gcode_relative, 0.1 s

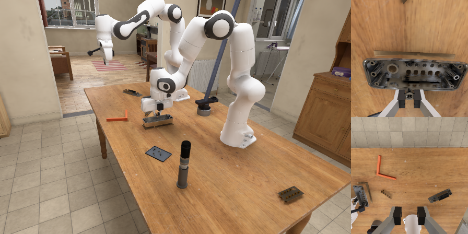R 600 -329 329, 0 0 -100, 0 -100 0, 24. L 395 27 85, 0 1 -100, -100 -1 0, 12. Camera 879 1028 630, -47 -76 -45, -87 50 6

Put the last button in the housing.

T2 G91 G1 X0.2 Y-0.1 Z-2.4 A0.0 B0.2 C-0.4 S0.0
